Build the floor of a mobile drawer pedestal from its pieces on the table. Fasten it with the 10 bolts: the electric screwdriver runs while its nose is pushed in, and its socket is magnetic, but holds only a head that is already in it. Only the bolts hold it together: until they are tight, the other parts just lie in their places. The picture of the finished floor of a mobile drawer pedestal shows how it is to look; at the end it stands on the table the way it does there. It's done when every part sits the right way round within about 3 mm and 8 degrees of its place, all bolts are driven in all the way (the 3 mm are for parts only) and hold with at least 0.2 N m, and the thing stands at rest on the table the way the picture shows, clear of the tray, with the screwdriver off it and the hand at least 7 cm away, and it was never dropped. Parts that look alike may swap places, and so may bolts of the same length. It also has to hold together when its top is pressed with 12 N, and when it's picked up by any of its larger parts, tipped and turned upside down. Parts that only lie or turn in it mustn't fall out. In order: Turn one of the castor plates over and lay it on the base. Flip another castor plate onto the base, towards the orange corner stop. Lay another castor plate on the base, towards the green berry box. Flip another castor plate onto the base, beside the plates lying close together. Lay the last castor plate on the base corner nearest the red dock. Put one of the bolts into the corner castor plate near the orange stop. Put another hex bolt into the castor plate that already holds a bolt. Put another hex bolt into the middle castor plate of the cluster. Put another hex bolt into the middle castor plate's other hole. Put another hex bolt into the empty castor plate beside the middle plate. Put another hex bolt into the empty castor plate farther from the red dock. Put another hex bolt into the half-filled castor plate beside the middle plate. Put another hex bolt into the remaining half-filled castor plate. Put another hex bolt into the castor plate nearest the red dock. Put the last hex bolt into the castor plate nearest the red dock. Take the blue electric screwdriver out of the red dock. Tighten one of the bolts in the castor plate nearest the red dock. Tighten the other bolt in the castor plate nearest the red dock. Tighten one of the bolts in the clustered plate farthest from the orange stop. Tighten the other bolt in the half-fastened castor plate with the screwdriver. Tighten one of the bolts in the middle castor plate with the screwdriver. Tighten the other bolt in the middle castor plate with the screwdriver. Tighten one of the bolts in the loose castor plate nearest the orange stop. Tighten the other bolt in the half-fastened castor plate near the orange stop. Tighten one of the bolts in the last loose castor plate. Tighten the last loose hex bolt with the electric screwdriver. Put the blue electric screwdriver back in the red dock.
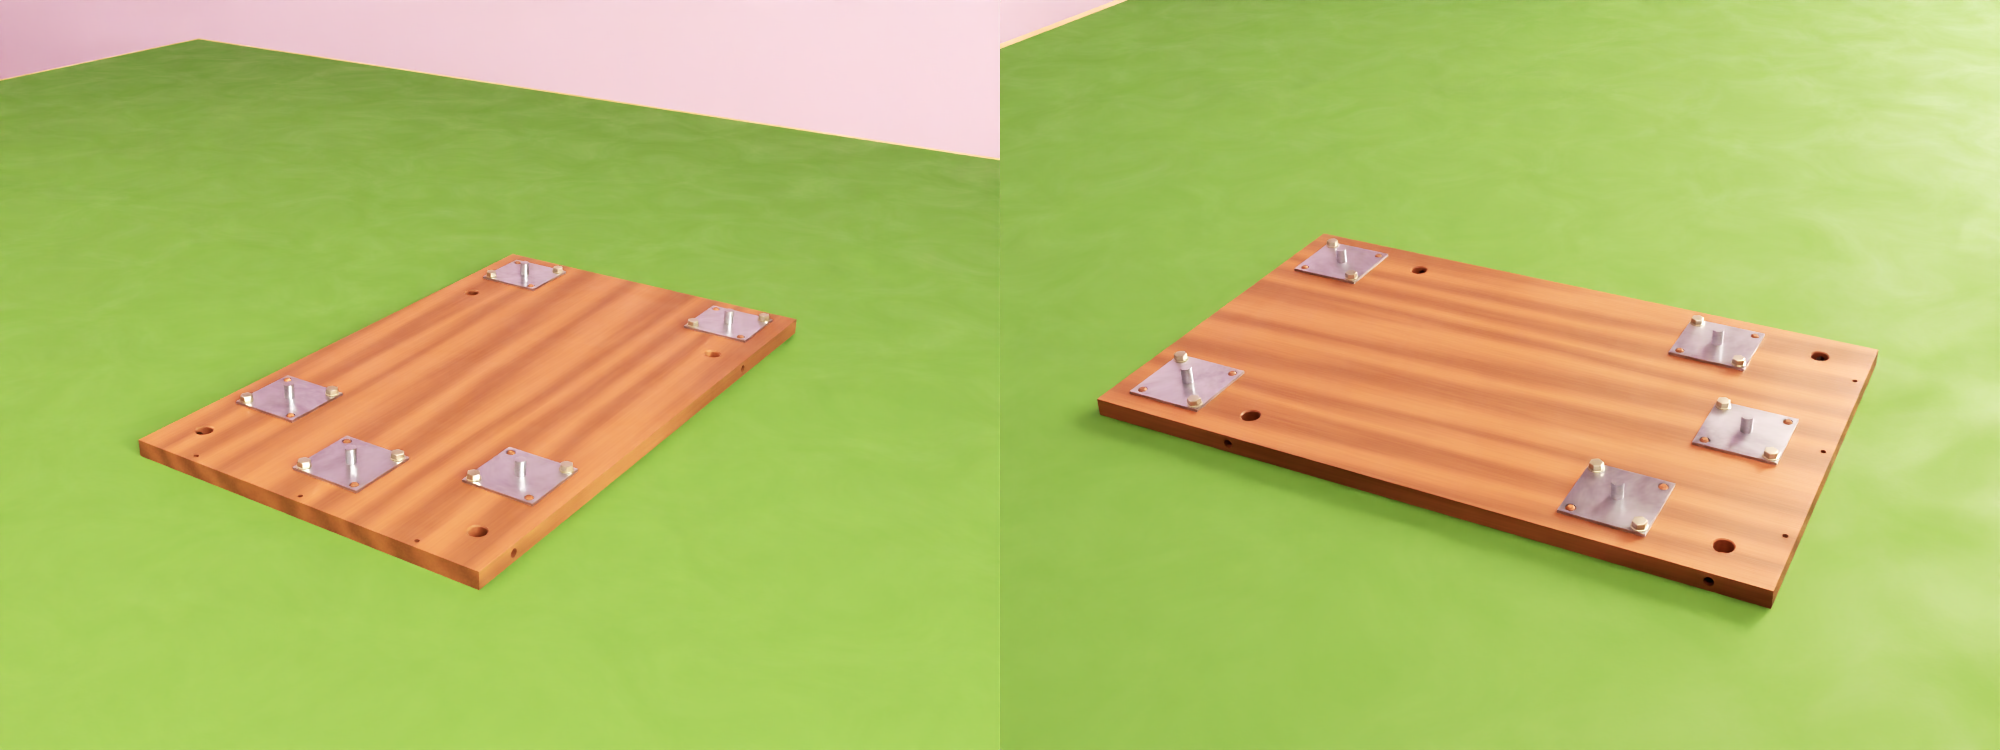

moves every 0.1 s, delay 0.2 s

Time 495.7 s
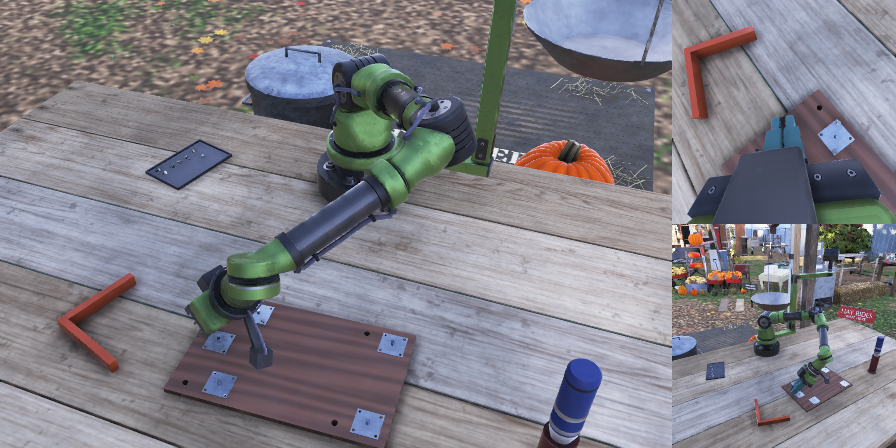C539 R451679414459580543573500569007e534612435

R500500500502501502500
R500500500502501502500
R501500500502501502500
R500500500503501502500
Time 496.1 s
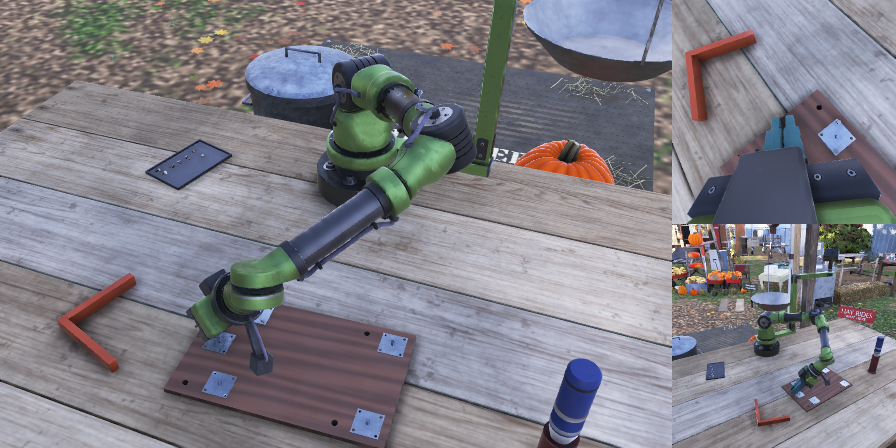C539 R451679414457578546574500568007e535614434

R500500500503501502500
R500500501502501502500
R500500500502501502500
R500500500503502502500
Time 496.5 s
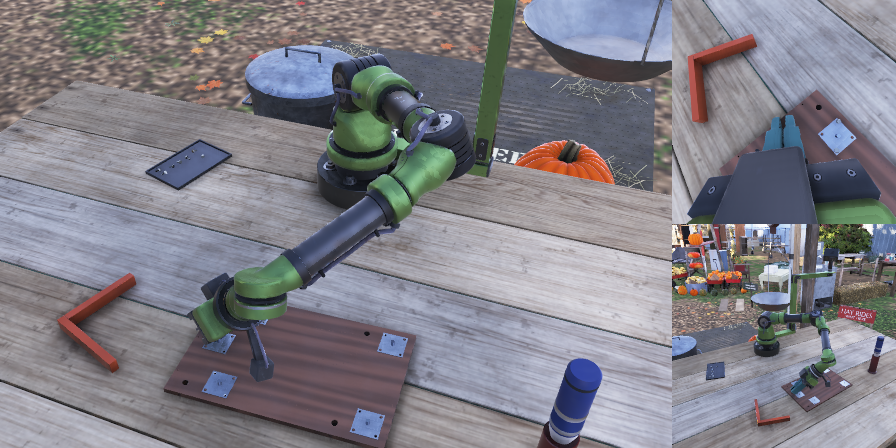C539 R451679414456575550575500567007e534617434

R500500500503502502500
R501500500503501503500
R501501500504502504500
R501501500505502504500
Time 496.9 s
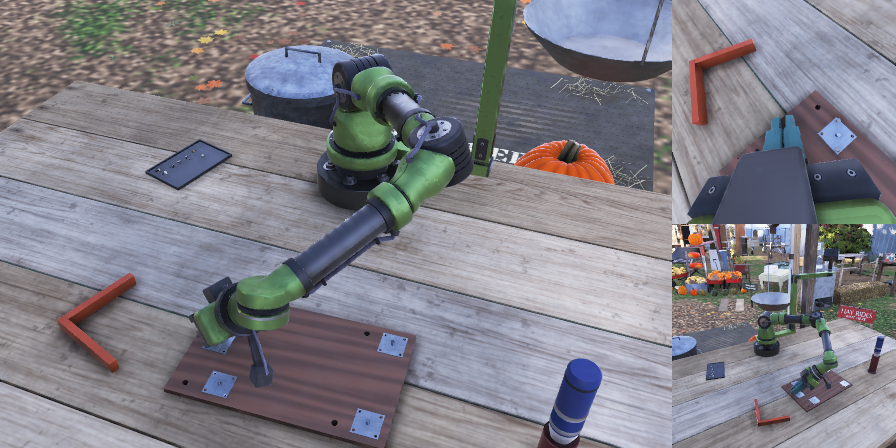C539 R451679414455571553576500565007e534619433

R501501499505503504500
R501500499505503504500
R500500500504503503500
R500501500502503502500
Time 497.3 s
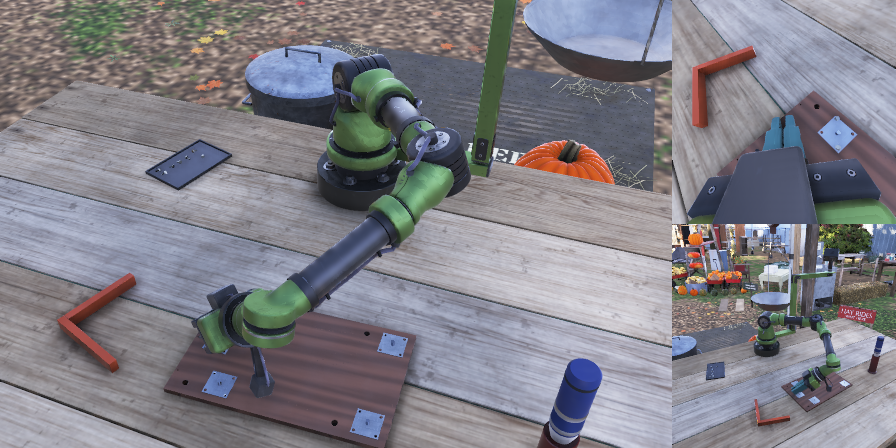C539 R452679413452565559578500562007e533623433

R500502500501504500500
R500501500501504500500
R500501500500503500500
R500501501500503500506
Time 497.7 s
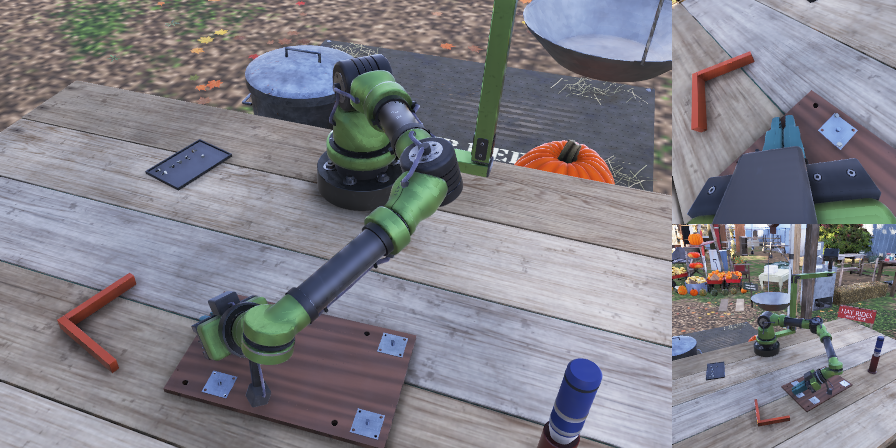C539 R452679413454561564581500559007e531626432

hold
R500501501500501500500
hold
hold
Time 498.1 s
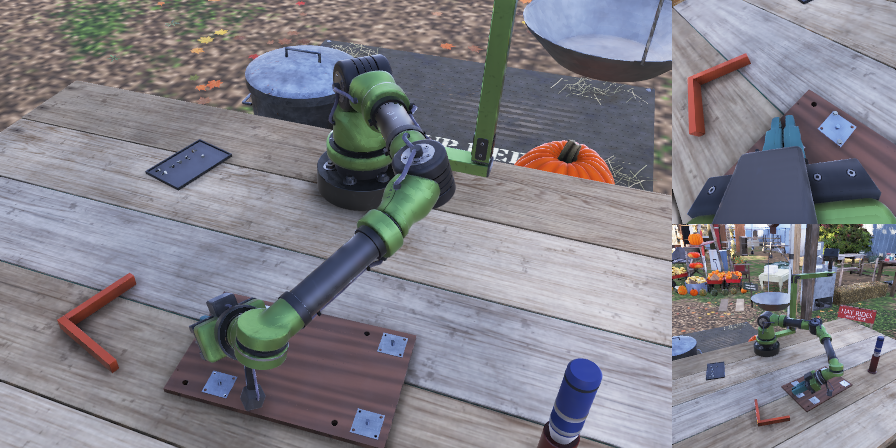C539 R452679413456561566583500555007e529626431

hold
hold
hold
hold
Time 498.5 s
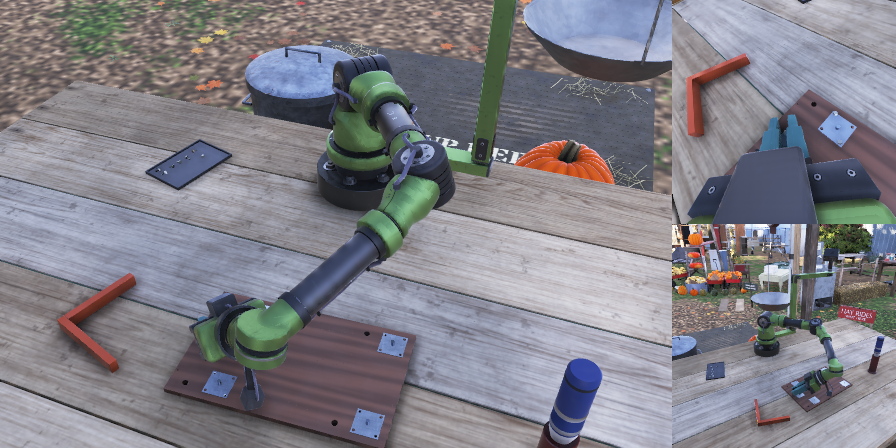C539 R452680414456561566584500555013e529626431

hold
hold
hold
hold
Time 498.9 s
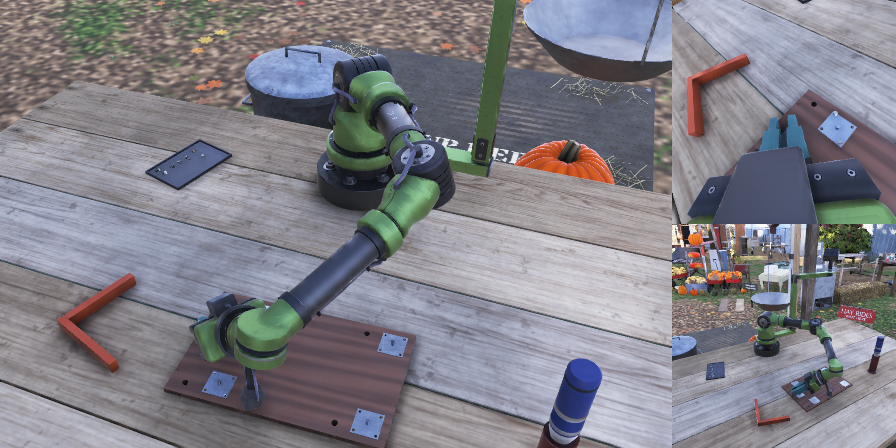C539 R452680414456561566584500555013e529626431

hold
hold
hold
hold
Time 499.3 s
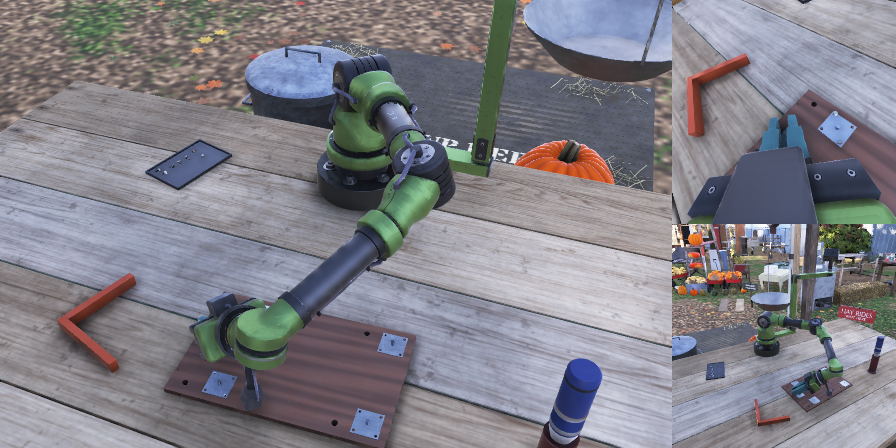C539 R452680414456561566584500555013e529626431

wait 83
R500497500
R500491501
R499486508496499497508e509487504
R497485519490497493500
